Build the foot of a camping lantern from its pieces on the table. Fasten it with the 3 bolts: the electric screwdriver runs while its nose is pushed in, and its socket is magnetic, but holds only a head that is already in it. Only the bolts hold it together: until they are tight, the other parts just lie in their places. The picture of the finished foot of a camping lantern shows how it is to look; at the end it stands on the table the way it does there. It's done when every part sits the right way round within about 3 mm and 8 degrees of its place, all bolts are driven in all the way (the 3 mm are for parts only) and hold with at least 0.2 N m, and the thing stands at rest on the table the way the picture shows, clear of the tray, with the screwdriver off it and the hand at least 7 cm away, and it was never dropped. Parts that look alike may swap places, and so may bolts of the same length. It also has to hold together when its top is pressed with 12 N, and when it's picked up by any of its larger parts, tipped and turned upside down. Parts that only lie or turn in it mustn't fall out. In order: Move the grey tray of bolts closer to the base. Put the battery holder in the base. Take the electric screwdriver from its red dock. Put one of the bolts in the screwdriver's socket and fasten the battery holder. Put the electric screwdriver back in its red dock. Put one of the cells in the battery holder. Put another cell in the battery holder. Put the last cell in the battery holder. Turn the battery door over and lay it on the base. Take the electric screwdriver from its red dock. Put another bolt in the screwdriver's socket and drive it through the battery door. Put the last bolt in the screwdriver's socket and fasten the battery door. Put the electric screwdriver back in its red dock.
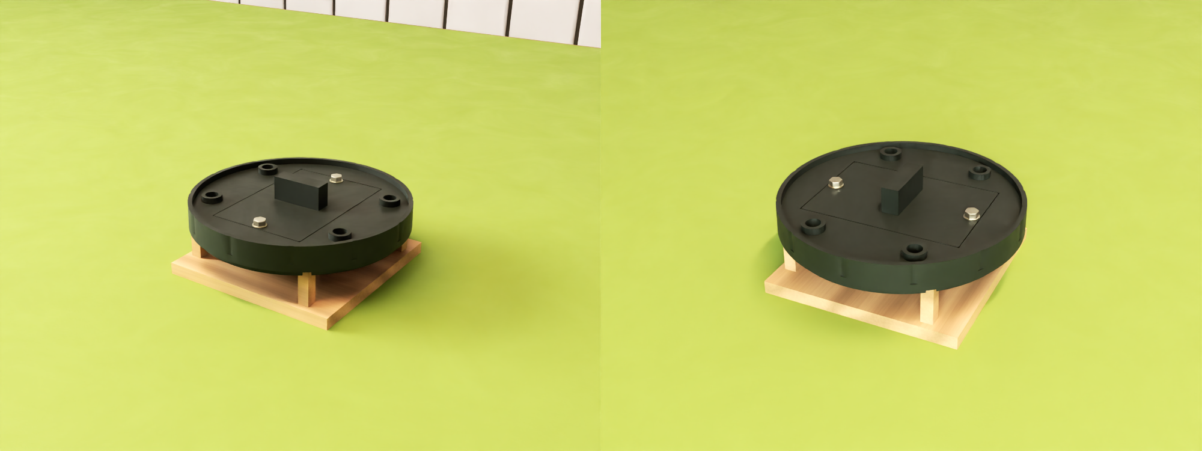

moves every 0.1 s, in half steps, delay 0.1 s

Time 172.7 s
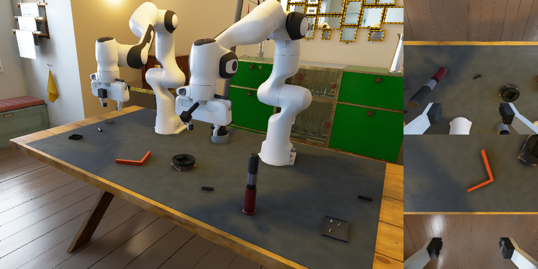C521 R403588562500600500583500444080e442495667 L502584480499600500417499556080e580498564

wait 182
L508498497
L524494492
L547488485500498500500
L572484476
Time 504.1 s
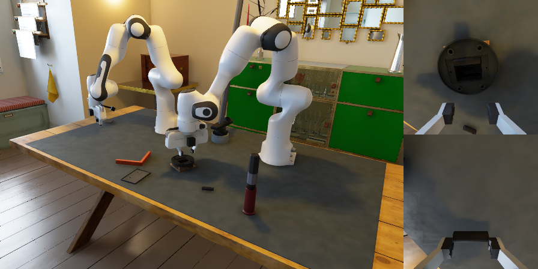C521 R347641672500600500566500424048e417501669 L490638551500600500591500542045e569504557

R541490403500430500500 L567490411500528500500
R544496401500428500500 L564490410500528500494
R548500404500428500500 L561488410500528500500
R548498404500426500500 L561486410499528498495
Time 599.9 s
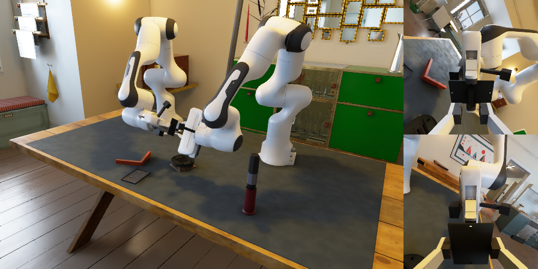C521 R473604548583500445452450428048e443505643 L475604547417500556528414542023e579505547

L482500509
L484500508
L486500509
L492500505500500500500
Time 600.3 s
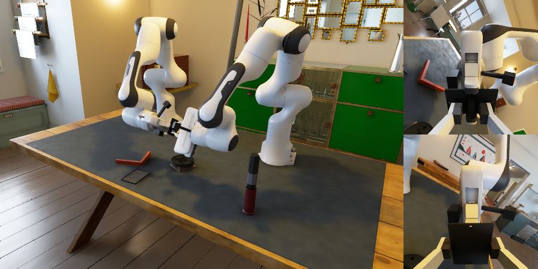C521 R473604548583500445452450428048e443505643 L472604549417500556529414541023e578506546

hold
hold
L500500500500500500477
hold
hold
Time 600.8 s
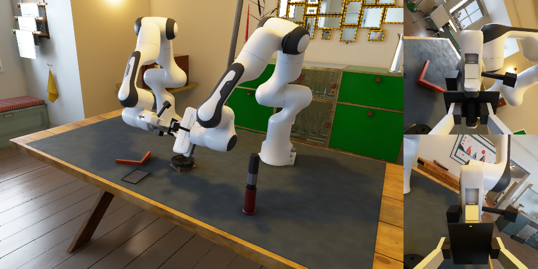C521 R473604548583500445452450428048e443505643 L472604549417500556529414541009e577506546

hold
hold
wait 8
R500500500500500500516
hold
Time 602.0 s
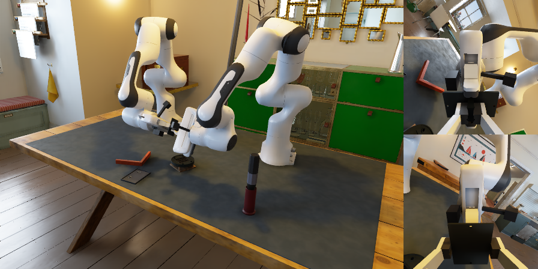C521 R473604548583500445452450428050e443505643 L472604549417500556529414541007e577506546

hold
hold
R500500500
hold
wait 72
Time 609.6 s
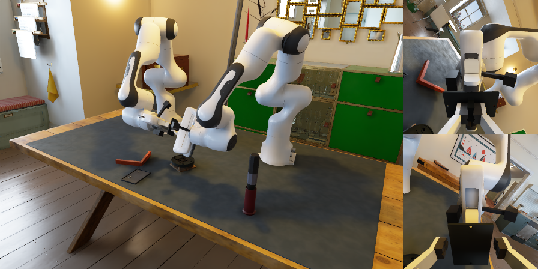C521 R473604548583500445452450428064e443505643 L472604549417500556529414541007e577506546

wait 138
R493500504 L507500496
R481500514 L517500489
R464500525501500502500 L525504487503500489500
R445502532503500508500 L526514493507498470500
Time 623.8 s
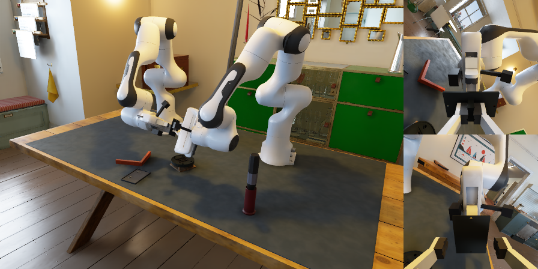C521 R468604552583501444452450428064e442504645 L475605547417503556524411540007e579505547

R428508536506498520500 L518524503509498454500
R416518536511498536500 L509530511511494446500
R407522532513496546500 L502530515511490443500
R408524530514496553500 L502530515510488444500
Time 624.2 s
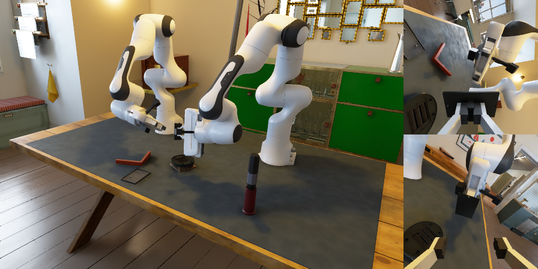C521 R450608559580527447468445423064e439500653 L477611549421530553485406531007e578501557

R407524528515494554500 L502532515510486444500
R408524530517492553500 L503532517508482445500
R406526531519492552500 L503532517506478446500
R406526531519490552500 L503532517506476446500
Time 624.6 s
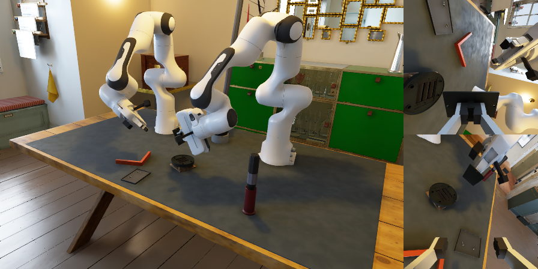C521 R433613565569557455490446417064e439498659 L478617552429553547451416521007e576499564

R404526532519488552500 L503530517505474447500
R404526535518488550500 L505530516501472450500
R404526535519488549500 L505530516500470451500
R404526532522486550500 L505532516501468452500
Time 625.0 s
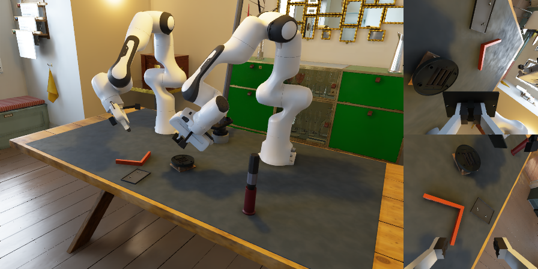C521 R410619573544585472518461410064e438497661 L479624555448578535418443502007e573499567

R406524531523486547500 L504530514498466456500
R413522527520486544500 L505528511494468461500e475506516
R418518523520488539500 L503526512494470464500
R427518522518488536500 L503524512493468467500e474504530
